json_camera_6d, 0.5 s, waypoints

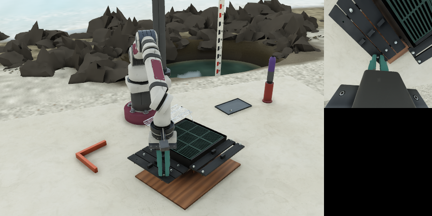R 6 197 1072, 3 88 47, 100 -1 -5, 9. Camera 773, -3 -88 -47
{"arm": {"position": [0.006, 0.197, 1.072], "rotation": [0.036, -0.473, 0.881, 0.999, -0.010, -0.046], "gripper": 0.009}}

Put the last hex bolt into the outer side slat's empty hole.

{"arm": {"position": [0.010, 0.174, 1.069], "rotation": [-0.018, -0.472, 0.882, 0.999, -0.035, 0.001], "gripper": 0.010}}
